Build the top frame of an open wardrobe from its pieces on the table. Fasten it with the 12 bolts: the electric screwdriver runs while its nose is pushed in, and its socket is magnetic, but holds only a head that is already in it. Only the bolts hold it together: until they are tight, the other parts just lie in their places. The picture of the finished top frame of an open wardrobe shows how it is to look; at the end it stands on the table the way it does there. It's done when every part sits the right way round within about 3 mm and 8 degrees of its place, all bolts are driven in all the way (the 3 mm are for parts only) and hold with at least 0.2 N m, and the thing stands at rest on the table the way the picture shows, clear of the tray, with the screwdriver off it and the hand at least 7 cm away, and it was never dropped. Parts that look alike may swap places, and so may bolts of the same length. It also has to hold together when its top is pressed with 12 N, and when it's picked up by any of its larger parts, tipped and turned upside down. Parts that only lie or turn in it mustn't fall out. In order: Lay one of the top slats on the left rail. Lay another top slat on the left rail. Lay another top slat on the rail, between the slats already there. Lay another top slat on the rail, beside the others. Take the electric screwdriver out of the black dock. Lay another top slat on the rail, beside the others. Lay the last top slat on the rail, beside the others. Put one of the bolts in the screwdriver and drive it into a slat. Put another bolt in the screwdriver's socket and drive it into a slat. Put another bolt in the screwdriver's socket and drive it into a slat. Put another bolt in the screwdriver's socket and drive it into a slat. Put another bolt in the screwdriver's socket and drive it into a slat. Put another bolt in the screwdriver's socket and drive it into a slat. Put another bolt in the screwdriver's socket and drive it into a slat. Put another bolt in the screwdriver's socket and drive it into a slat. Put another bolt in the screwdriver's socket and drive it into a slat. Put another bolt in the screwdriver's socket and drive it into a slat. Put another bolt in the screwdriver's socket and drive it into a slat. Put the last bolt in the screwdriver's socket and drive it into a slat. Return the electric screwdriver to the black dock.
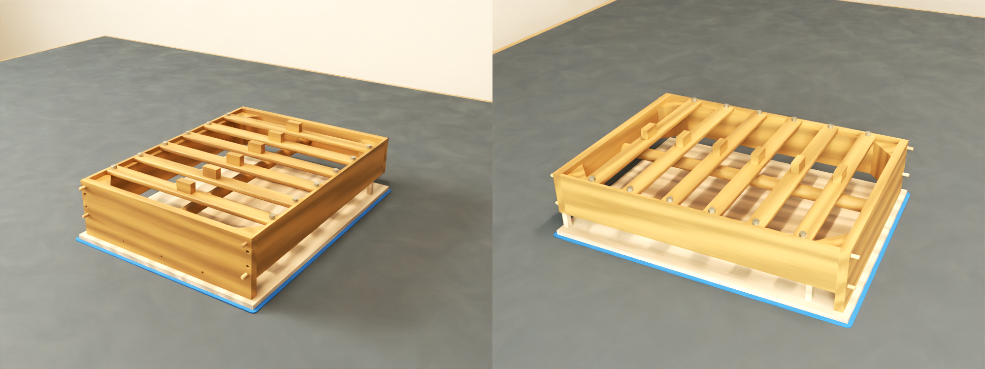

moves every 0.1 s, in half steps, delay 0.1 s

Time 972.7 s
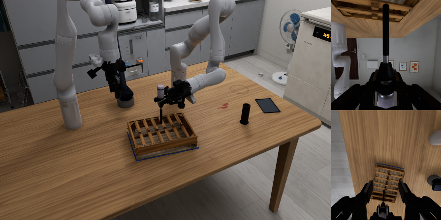C533 R440653520502600500452501588056e396561586 L489675543414517453548500412031e562587605

R417510463
R434508470
R454506479
R469502485
R478502490
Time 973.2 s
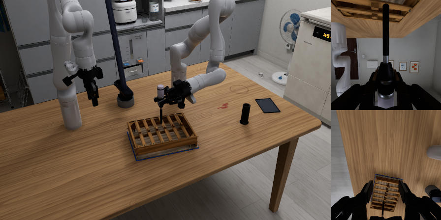C533 R422655512502600499452501588056e388560583 L489675543414517453548500412031e562587605

R486502492502500501500
R491502495
hold
hold
hold
